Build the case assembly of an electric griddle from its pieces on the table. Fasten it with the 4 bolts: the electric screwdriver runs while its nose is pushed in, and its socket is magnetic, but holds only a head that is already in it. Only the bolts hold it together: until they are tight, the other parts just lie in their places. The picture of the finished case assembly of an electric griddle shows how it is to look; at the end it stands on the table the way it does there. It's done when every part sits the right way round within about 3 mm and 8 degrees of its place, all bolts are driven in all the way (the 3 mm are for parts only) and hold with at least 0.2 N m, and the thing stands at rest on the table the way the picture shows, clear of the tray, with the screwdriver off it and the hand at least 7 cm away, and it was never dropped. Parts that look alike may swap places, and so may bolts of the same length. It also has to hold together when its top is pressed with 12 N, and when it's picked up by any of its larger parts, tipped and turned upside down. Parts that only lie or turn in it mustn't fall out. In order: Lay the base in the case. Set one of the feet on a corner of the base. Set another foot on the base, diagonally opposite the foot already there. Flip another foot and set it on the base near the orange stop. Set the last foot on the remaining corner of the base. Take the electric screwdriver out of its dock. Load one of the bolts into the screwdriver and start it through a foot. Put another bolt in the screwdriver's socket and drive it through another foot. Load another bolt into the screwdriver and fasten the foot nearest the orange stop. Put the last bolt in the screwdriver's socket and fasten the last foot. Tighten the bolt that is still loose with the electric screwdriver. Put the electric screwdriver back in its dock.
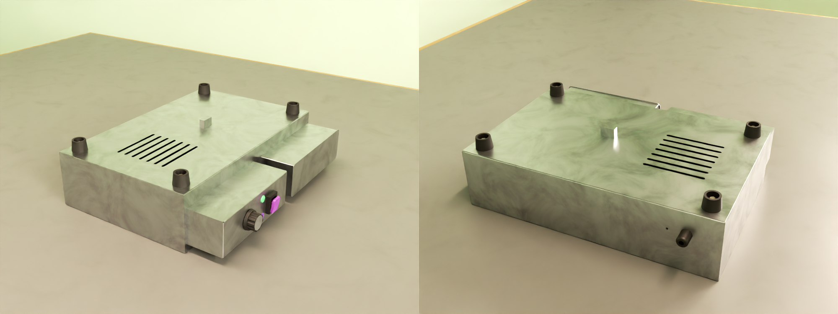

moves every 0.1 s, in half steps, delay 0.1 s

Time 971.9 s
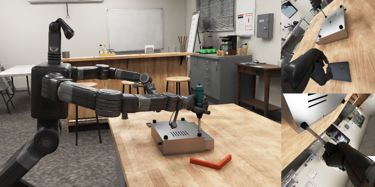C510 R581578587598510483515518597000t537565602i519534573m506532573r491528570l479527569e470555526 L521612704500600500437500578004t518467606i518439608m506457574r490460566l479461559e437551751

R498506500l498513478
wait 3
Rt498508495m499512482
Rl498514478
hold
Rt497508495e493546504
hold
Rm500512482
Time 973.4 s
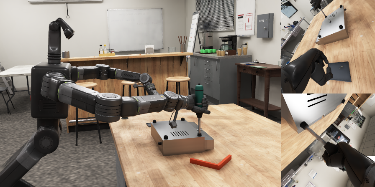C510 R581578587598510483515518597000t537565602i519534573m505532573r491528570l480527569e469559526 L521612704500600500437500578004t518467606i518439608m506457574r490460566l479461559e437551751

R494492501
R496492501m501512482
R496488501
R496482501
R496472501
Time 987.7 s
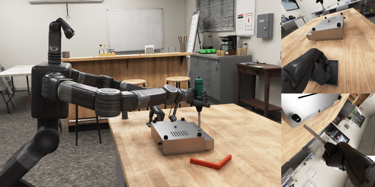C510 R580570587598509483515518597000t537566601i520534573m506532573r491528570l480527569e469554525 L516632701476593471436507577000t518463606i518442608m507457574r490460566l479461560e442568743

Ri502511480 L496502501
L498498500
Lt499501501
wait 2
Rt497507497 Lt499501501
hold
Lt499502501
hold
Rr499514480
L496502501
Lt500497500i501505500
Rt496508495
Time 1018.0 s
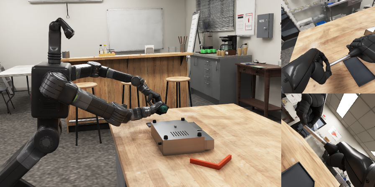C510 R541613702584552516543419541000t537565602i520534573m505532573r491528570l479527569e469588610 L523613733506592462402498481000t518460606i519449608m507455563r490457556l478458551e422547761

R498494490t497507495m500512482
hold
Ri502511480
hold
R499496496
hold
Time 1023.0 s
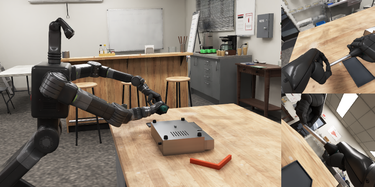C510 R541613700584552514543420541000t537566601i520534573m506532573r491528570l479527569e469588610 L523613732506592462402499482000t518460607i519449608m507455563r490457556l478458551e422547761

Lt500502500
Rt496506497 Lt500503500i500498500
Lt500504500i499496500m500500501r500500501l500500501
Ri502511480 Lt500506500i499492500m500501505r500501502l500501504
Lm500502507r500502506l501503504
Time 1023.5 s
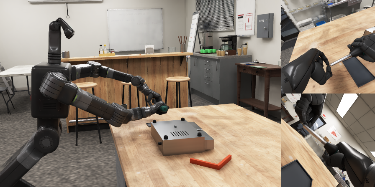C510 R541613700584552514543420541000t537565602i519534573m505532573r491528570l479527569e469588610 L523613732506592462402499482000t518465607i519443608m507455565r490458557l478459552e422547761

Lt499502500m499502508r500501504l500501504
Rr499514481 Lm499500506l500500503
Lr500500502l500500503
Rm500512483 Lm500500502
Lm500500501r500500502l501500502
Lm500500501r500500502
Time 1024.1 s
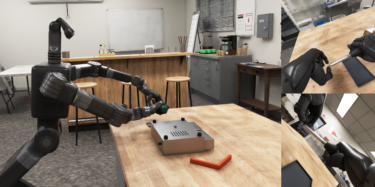C510 R541613700584552515543420541000t536565602i519534573m505532573r492528570l479527569e469588610 L523613732506592462402499482004t517467607i518439608m506457574r490459564l479460559e422547761

R497494497 Lr500500502l501500501
R499494494 L498496498
R499494488 L496494501r500501501
R499492478498500500500 L491492508r500501501
R500486469494500501500t497506497m501512483 L484486514504504499500
R498480462487500499500 L469476519506508499500
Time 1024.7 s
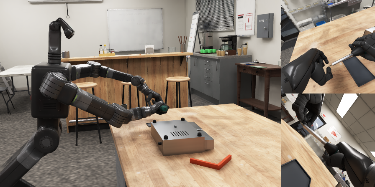C510 R542612697584552514543420543000t536565602i519534573m506532573r492528570l479527569e470589605 L522612734505593463402499483004t517467607i518439608m506457574r490460566l479461559e420547762

R495470458481500498500e527488453 L456468524508512498500
R490464455472500496500 L438460527512516499500
R486456456468500495500 L428454526516518499500
R485454456464498495500 L421450525516520499500
R483452459464498495500 L421450523516522499500
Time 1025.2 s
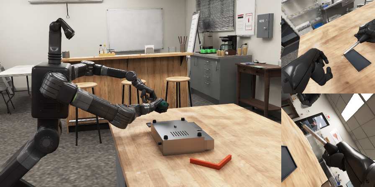C510 R539603686587550502539430560000t537565602i519534573m506532573r492528570l479527569e477585593 L506603741503596473400502496004t517467607i518439608m506457574r490460566l479461559e405544767

R483454459462500496500m500512482r498514480e525460466 L419448523516524499500
R481456459464500495500 L417448524518524500500
R483454459464500495500 L416448526518524500500
R485456458464500495500i503511480e521454473 L418452526516522499500
R487456458462500494500t498506496 L419452523516522499500
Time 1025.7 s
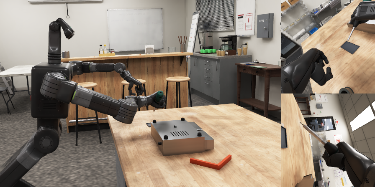C510 R536593676589544489535448578000t537565602i519534573m506532573r491528570l479527569e483575584 L488592748500599487401502514004t517467607i518439608m506457574r490460566l479461559e385544769

R486458456462500494500 L423452523516522499500
R485458458464500495500m499512483 L435458520515520501500
R487456458464500495500e513450477 L449466519511516502500
R486456456464500495500 L466476511506510501500
R485458456464500495500 L477484507504506501500
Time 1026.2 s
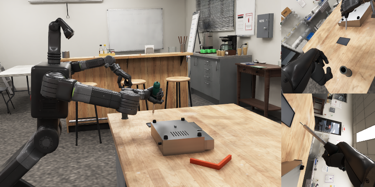C510 R533581664592531476532477592000t537565602i520534573m505532573r491528570l479527569e487563577 L471582755500600499405500531004t517467607i518439608m506457574r490460566l479461559e373545768

R485458456464500495500 L488490501
R483458457464500495500e508448482
R483458457466500495500
R483462459466500495500
R488468464471502496500m500512483
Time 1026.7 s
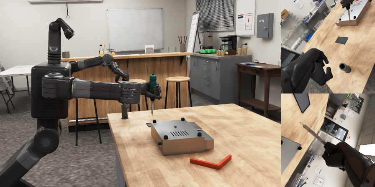C510 R529572655594518470530502595000t537565602i520534573m505532573r491528570l479527569e488551570 L469581756499600500405499532004t517467607i518439608m506457574r490460566l479461559e372546768

R489480470475502497500
R493492477484500499500
R495500485490500500500
R498504490
R499506496e498498502
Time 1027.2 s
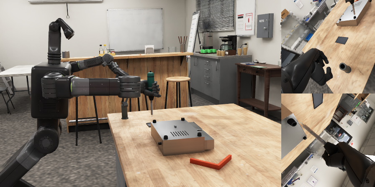C510 R528569649594510467531518593000t537565602i520534573m505532573r491528570l479527569e488548568 L469581755499600500405499532004t517467607i518439608m506457574r490460566l479461559e372546768

Rt497506497
hold
hold
hold
Rr499514481
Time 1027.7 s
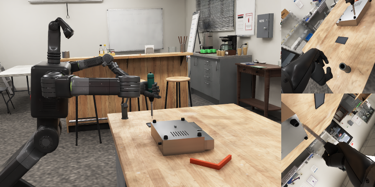C510 R528570649594510467531518593000t537565602i520534573m505532573r491528570l479527569e488548568 L469581756499600500405499532004t517467607i518439608m506457574r490460566l479461559e372545768

hold
Rt496506496
hold
hold
hold
Rm501512483
Ri502511480
Rt497506497
hold
Rm500512483
hold
hold
hold
hold
hold
Rm499512483r498514481
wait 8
Rm500512483
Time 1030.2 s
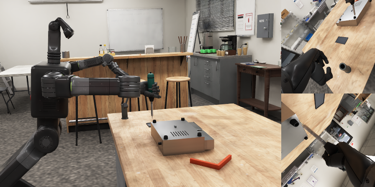C510 R528570649594510467531518593000t537565602i519534573m505532573r491528570l479527569e488548568 L469581756499600500405499532004t517467607i518439608m506457574r490460566l479461559e372545768

hold
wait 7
Ri503511480l499514478
hold
hold
Rt498506497m501512483
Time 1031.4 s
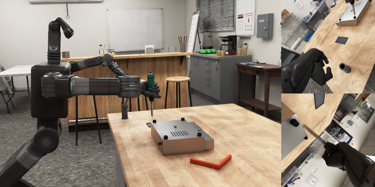C510 R528570649594510467531518593000t537565602i520534573m506532573r491528570l480528569e488548568 L469581756499600500405499532004t517467607i518439608m506457574r490460566l479461559e372545768

hold
Rl498513479
Rt497506496
hold
Rm500512483
hold
hold
hold
Rl498513479
Rm499512483
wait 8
Rm500512483
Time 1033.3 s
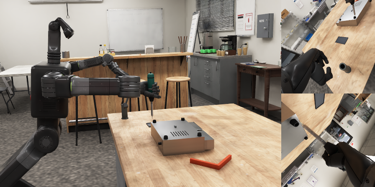C510 R528570649594510467531518593000t537565602i520534573m505532573r491528570l479527569e488548568 L469581756499600500405499532004t517467607i518439608m506457574r490460566l479461559e372545768

hold
Ri502511480
hold
hold
Rt496506497
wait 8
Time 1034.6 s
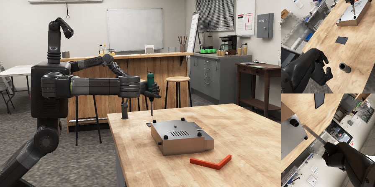C510 R528570649594510467531518593000t536565602i519534573m505532573r491528570l479527569e488548568 L469581756499600500405499532004t517467607i518439608m506457574r490460566l479461559e372545768

hold
Rm501512483
hold
R499496496
R505496493
R508498490
R510502488t497506497m500512483r499514480
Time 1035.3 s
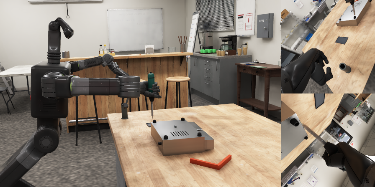C510 R529570648594510467531518593000t536565602i519534573m506532573r491528570l479527569e488548567 L469581756499600500405499532004t517467607i518439608m506457574r490460566l479461559e372545768

R508506488
R502508491
R499506496
hold
R498498498t498506496
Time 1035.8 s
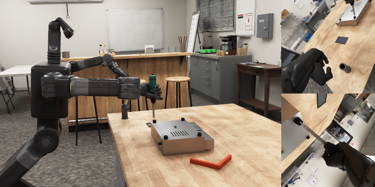C510 R530572647594510467531518593000t537565602i519534573m506532573r492528570l479527569e488549566 L469581756499600500405499532004t517467607i518439608m506457574r490460566l479461559e372545768

hold
Rm499512483
hold
Rt497506496
Ri503511481
R498500498
Rr498514481
R498502498
R500500498
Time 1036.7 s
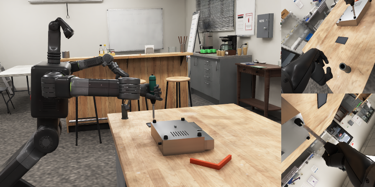C510 R530573647594510467531518593000t537565601i520534573m505532573r491528570l479527569e488549566 L469581756499600500405499532004t517467607i518439608m506457574r490460566l479461559e372545768

R500502498
R500502498t497506497m500512483
R498496498
hold
hold
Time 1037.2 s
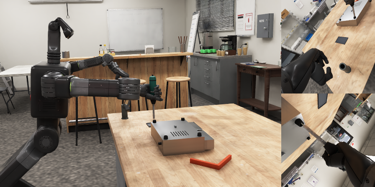C510 R530574647594510467531518593000t537565602i520534573m505532573r491528570l479527569e487550566 L469581756499600500405499532004t517467607i518439608m506457574r490460566l479461559e372545768

hold
hold
hold
hold
hold
hold
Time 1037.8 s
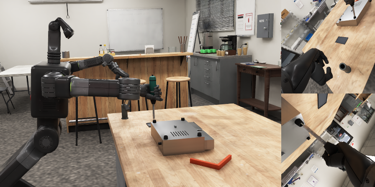C510 R530574647594510467531518593000t537565602i520534573m506532573r492528570l479527569e488550566 L469581756499600500405499532004t517467607i518439608m506457574r490460566l479461559e372545768

hold
Rt497506497
Ri503511480
Rr499514481
Rm501512483
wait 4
Ri502511480m500512483
R499494496
R499492496
R501492494
Rm499512483
R499498494
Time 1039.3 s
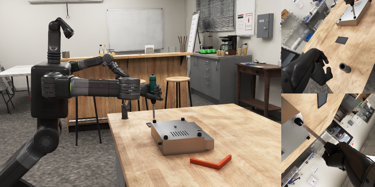C510 R530573647594510467531518593000t537565602i519534573m506532573r492528570l479527569e487549566 L469581756499600500405499532004t517467607i518439608m506457574r490460566l479461559e372545768

hold
R499500496t497507496
R500500498
hold
R498498498r498514481
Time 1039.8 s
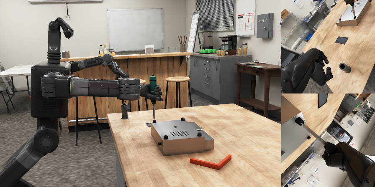C510 R531574647594510467531518593000t537565602i519534573m505532573r492528570l479527569e487550566 L469581755499600500405499532004t517467607i518439608m506457574r490460566l479461559e372545768

hold
hold
hold
Rm500512483
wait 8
Rt496507495m501512483
hold
hold
Rt497506496
R498496498
R497492497
R498492498i503511480m500512483
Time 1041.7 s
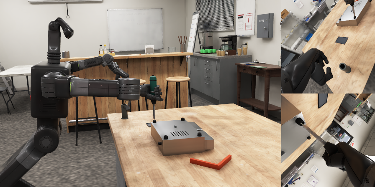C510 R530574647594510467531518593000t536566601i519534573m506532573r491528570l479527569e487550566 L469581756499600500405499532004t517467607i518439608m506457574r490460566l479461559e372545768

hold
R498494500t497505497
R498496498
R498498498
R498500498
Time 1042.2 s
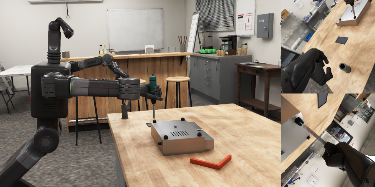C510 R530573647594510467531518593000t536566601i519534573m506532573r491528570l479527569e487550566 L469581756499600500405499532004t517467607i518439608m506457574r490460566l479461559e372545768

R498500498m499512483
Rt497505498
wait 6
Rm500512483
hold
Rt498506497
hold
hold
hold
Rt497507496
hold
hold
Rm501512483
Rr499514481
R498496498
R497494497
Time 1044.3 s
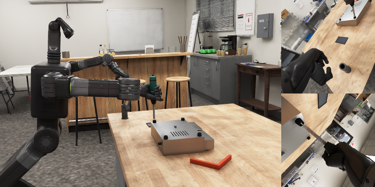C510 R530574647594510467531518593000t537565602i520534573m506532573r492528570l479527569e487550566 L469581755499600500405499532004t517467607i518439608m506457574r490460566l479461559e372545768

R499492496
Rt497507495
R500494498m500512483
hold
R498498498
R498500498m499512483
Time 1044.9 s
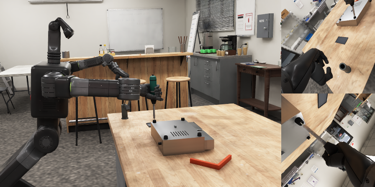C510 R530573647594510467531518593000t537566601i520534573m506532573r492528570l479527569e487550566 L469581756499600500405499532004t517467607i518439608m506457574r490460566l479461559e372545768

Rt497506497
hold
R497496497
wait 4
Ri502511480
hold
hold
R500498498r498514481
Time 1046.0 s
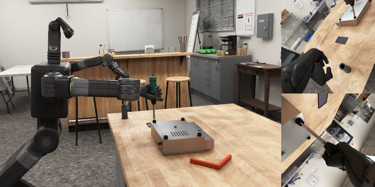C510 R530574647594510467531518593000t537565602i519534573m505532573r492528570l479527569e487550566 L469581756499600500405499532004t517467607i518439608m506457574r490460566l479461559e372545768

Rm500512483
hold
hold
Rt496506497
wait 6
Rt497506496
hold
hold
hold
hold
hold
Rm501512483
hold
hold
R497498497
R497500497
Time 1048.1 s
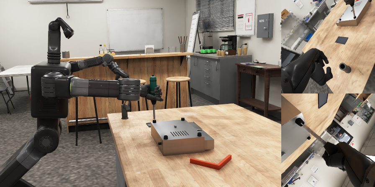C510 R530574647594510467531518593000t536565601i519534573m506532573r491528570l479527569e487550566 L469581756499600500405499532004t517467607i518439608m506457574r490460566l479461559e372545768

Rm500512483
R499500496
R502500498
R502500498t498506497i503511480
R500500498
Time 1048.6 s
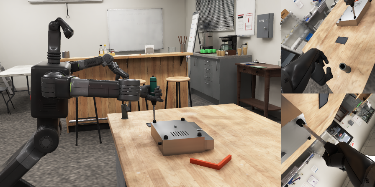C510 R531575647594510467531518593000t537565602i519534573m506532573r491528570l479527569e487551566 L469581755499600500405499532004t517467607i518439608m506457574r490460566l479461559e372545768

R498500498
R498500498m499512483
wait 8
R497496497m500512483
R497494497
R497492497t497506496
hold
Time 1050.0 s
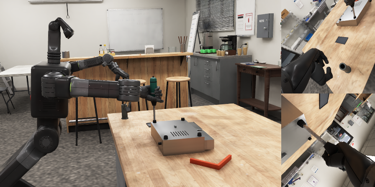C510 R531576647594510467531518593000t537565602i520534573m505532573r491528570l479527569e487551566 L469581756499600500405499532004t517467607i518439608m506457574r490460566l479461559e372545768

R496494499
hold
R498498498
R500500498
R500502498
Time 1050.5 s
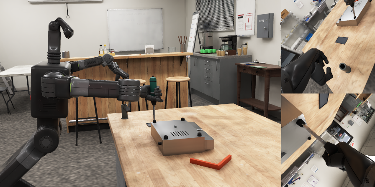C510 R531575647594510467531518593000t537565601i520534573m505532573r491528570l479527569e487551566 L469581756499600500405499532004t517467607i518439608m506457574r490460566l479461559e372545768

hold
hold
hold
hold
Rm501512483
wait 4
R498498498m500512483
Rt496506497
hold
hold
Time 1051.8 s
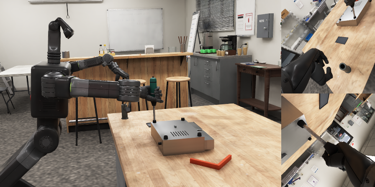C510 R531576647594510467531518593000t536565602i519534573m505532573r492528569l479527569e487551566 L469581755499600500405499532004t517467607i518439608m506457574r490460566l479461559e372545768

Ri502511481
Rm499512483
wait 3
Rr499514480
hold
R500502498
R499504496
R499506496
Rm500512482r499515482
R500504498t497505497
R500504498
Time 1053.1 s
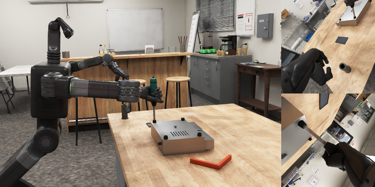C510 R531577647594511467531518593000t536565602i519534573m505532573r492527569l479528569e487552566 L469581755499600500405499532004t517467607i518439608m506457574r490460566l479461559e372545768

R500506498m501512483
Rr498515483
hold
Rt498506497
hold
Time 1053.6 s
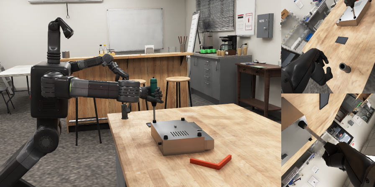C510 R531577647594511467531518593000t537565602i519534573m506533573r492527569l479528569e487552566 L469581755499600500405499532004t517467607i518439608m506457574r490460566l479461559e372545768

R499504496i503510480
hold
R500506498
hold
Rr498516484l499513478
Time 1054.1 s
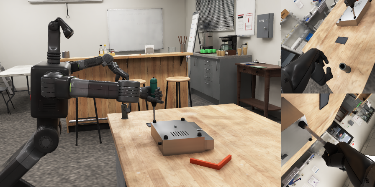C510 R531577647594511467531518593000t537565602i519534573m506532573r492527569l479528569e487552566 L469581755499600500405500532004t517467607i518439608m506457574r490460566l479461559e372545768

Rm500512482
hold
hold
Rt497507496
Rl498513478
